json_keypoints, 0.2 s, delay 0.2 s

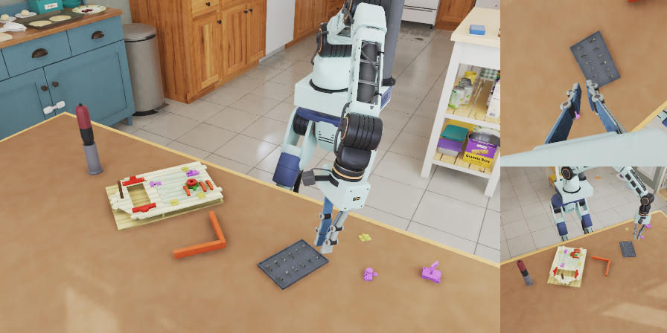R 629 257 95, 13 -12 -98, -55 -83 2, 15. Base. Camera 1342 511 773, -71 -45 -54, -54 84 0
{"arm": {"points": [613.0, 270.5, 212.9, 638.5, 271.1, 94.4, 619.4, 242.0, 95.2]}, "base": [0.0, 0.0, 0.000]}

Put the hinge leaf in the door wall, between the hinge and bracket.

{"arm": {"points": [612.8, 270.6, 213.2, 638.4, 271.4, 94.6, 619.0, 241.8, 95.5]}, "base": [0.0, 39.1, 0.000]}
